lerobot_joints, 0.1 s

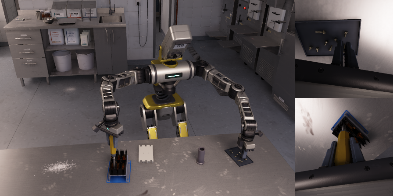R joints 110 50 -112 48 -76 94 47, 533 -476 999, 0 0 -100, -78 -63 0, 28. L joints 78 26 -88 45 -95 80 99, 593 257 800, 0 0 -100, 98 -18 0, 6. Torso joints 367. Base. Camera 1615 -610 1864, -84 24 -49, 28 96 0
{"right_j1.pos": 110.2, "right_j2.pos": 49.8, "right_j3.pos": -112.5, "right_j4.pos": 48.2, "right_j5.pos": -76.1, "right_j6.pos": 93.7, "right_j7.pos": 47.3, "right_grip.pos": 25, "left_j1.pos": 77.6, "left_j2.pos": 25.9, "left_j3.pos": -88.1, "left_j4.pos": 45.3, "left_j5.pos": -95.5, "left_j6.pos": 79.8, "left_j7.pos": 99.4, "left_grip.pos": 5, "t1.pos": 367.2, "forward.pos": 0.0, "left.pos": 0.0, "turn_left.pos": 0.0}

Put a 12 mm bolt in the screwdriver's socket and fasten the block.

{"right_j1.pos": 110.0, "right_j2.pos": 49.9, "right_j3.pos": -112.5, "right_j4.pos": 48.3, "right_j5.pos": -76.0, "right_j6.pos": 93.5, "right_j7.pos": 47.4, "right_grip.pos": 0, "left_j1.pos": 77.6, "left_j2.pos": 25.9, "left_j3.pos": -88.1, "left_j4.pos": 45.4, "left_j5.pos": -95.5, "left_j6.pos": 79.8, "left_j7.pos": 99.4, "left_grip.pos": 7, "t1.pos": 367.3, "forward.pos": 0.0, "left.pos": 0.0, "turn_left.pos": 0.0}
